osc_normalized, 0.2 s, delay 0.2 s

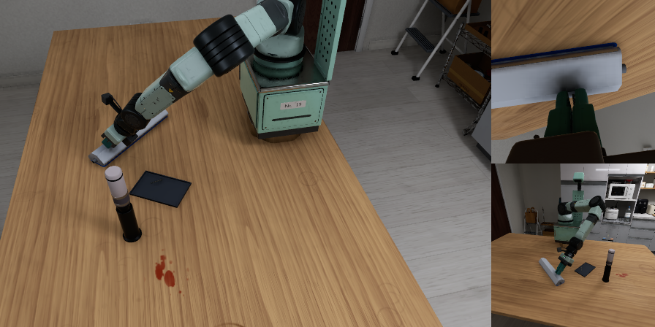R 535 48 57, 51 -43 -75, 64 77 0, 6. Camera 345 1025 859, -17 -70 -70, -98 22 2

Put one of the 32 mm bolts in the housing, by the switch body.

[0.000, 0.000, -0.006, 0.000, 0.000, 0.000, 1.00]
